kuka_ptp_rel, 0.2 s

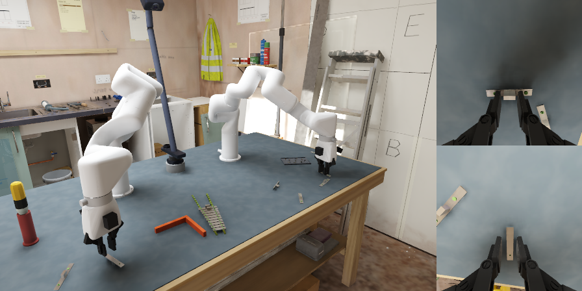R joints 39 39 -66 123 48 51 -72, 499 -524 60, 0 0 -100, -26 97 0, 24. L joints 31 48 -60 112 54 54 22, 543 535 31, 0 0 -100, 98 -19 0, 27. Camera 1304 -710 613, -75 58 -31, 61 79 -2

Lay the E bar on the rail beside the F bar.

L: PTP_REL {A1 -0.05, A2 0.05, A3 0.04, A4 -0.08, A5 -0.01, A6 0.03, A7 0.01}
L: GRIP(15.9)
